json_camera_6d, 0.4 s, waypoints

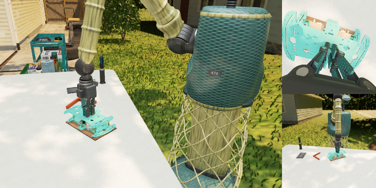R -258 88 1058, -2 91 40, 77 27 -58, 7. Base. Camera 599, 3 -92 -40
{"arm": {"position": [-0.258, 0.088, 1.058], "rotation": [0.643, -0.300, 0.705, 0.766, 0.271, -0.583], "gripper": 0.007}, "base": [0.000, 0.000, 0.000]}

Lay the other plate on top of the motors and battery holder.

{"arm": {"position": [-0.257, 0.098, 1.063], "rotation": [0.643, -0.296, 0.707, 0.766, 0.271, -0.583], "gripper": 0.000}, "base": [0.000, 0.000, 0.000]}
